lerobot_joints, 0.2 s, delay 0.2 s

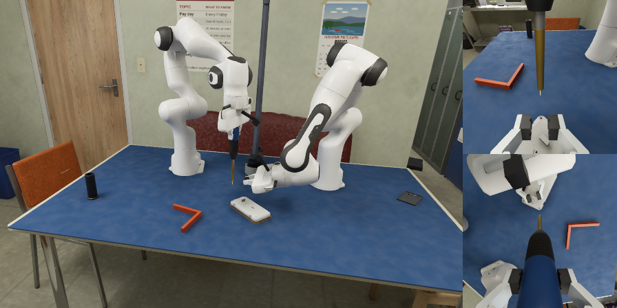R joints 48 -19 -3 140 -1 59 -26, 370 -53 323, 0 -1 -100, 95 -31 0, 37. L joints -23 26 52 148 107 52 7, 372 6 133, -3 -97 -24, -100 3 -1, 17. Camera 1489 129 681, -92 -16 -36, -18 98 2
{"right_j1.pos": 48.0, "right_j2.pos": -18.5, "right_j3.pos": -3.1, "right_j4.pos": 140.0, "right_j5.pos": -1.1, "right_j6.pos": 58.7, "right_j7.pos": -26.0, "right_grip.pos": 46, "left_j1.pos": -23.3, "left_j2.pos": 26.3, "left_j3.pos": 52.1, "left_j4.pos": 147.8, "left_j5.pos": 107.5, "left_j6.pos": 51.5, "left_j7.pos": 7.0, "left_grip.pos": 21}

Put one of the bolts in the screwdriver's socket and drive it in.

{"right_j1.pos": 46.2, "right_j2.pos": -15.4, "right_j3.pos": -1.5, "right_j4.pos": 144.4, "right_j5.pos": -0.5, "right_j6.pos": 51.0, "right_j7.pos": -15.5, "right_grip.pos": 34, "left_j1.pos": -13.2, "left_j2.pos": 23.5, "left_j3.pos": 47.7, "left_j4.pos": 144.2, "left_j5.pos": 89.8, "left_j6.pos": 29.9, "left_j7.pos": 23.4, "left_grip.pos": 9}
